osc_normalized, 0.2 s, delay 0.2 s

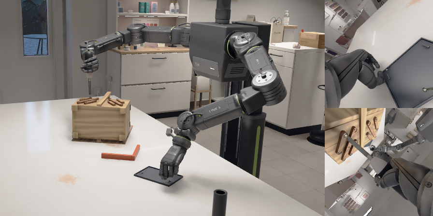R 587 -249 299, 78 60 -19, -62 76 -16, 0, tips 13 39 102, 16 47 104, 5 28 97, -11 39 103, -24 40 91. L 493 354 25, 0 0 -100, -90 -44 0, 3, tips 14 -28 90, 15 -51 92, 6 -36 62, -9 -34 56, -18 -33 50. Base. Camera 1152 1484 622, -47 -84 -26, -88 48 4

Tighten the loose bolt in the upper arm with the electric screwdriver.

[-0.008, 0.005, -0.027, 0.000, 0.000, 0.000, 1.00, -0.006, 0.000, 0.000, 0.000, 0.000, 0.000, 0.000, 0.000, 0.000, 0.000, 0.000, 0.000, 0.000, 0.000, 0.000, 0.000, 0.000, 0.000, 0.000, 0.000, 0.000, 0.92, 0.000, 0.000, 0.000, 0.000, 0.000, 0.000, 0.000, 0.000, 0.000, 0.000, 0.000, 0.000, 0.000, 0.000, 0.000, 0.000, 0.000, 0.000]
